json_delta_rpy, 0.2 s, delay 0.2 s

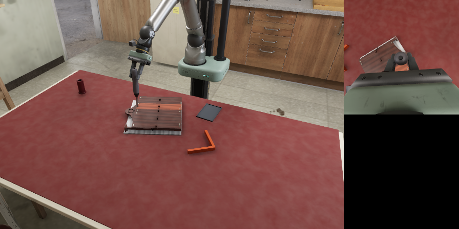R 667 -111 995, 58 -7 -81, -11 -99 0, 31. Base. Camera 1690 539 1616, -75 -32 -58, -40 92 0

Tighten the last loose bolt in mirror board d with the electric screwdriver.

{"arm": {"position": {"x": -17.5, "y": -6.4, "z": -1.4}, "rotation": {"roll": 0.0, "pitch": -0.1, "yaw": -2.2}, "grip": 0.00}}
